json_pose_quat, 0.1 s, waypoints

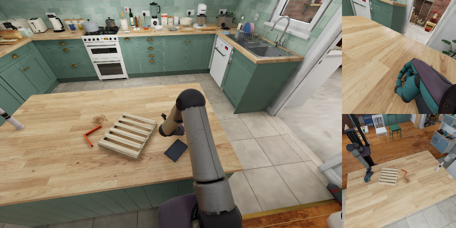R 622 21 16, 39 6 -92, 23 -97 3, 0, tips 17 38 106, 19 53 108, 7 43 69, -10 41 62, -21 40 56. Base. Camera 24 143 809, 70 -9 -71, -13 -99 0
{"arm": {"position": [0.622, 0.021, 0.016], "rotation": [0.009, -0.973, -0.117, -0.199], "gripper": 0.000, "thumb": [0.017, 0.038, 0.106], "index": [0.019, 0.053, 0.108], "middle": [0.007, 0.043, 0.069], "ring": [-0.010, 0.041, 0.062], "little": [-0.021, 0.040, 0.056]}, "base": [0.000, 0.000, 0.000]}

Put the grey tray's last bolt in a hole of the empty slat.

{"arm": {"position": [0.582, 0.077, 0.029], "rotation": [0.019, -0.959, -0.127, -0.253], "thumb": [0.018, 0.038, 0.105], "index": [0.019, 0.052, 0.106], "ring": [-0.010, 0.040, 0.062]}}
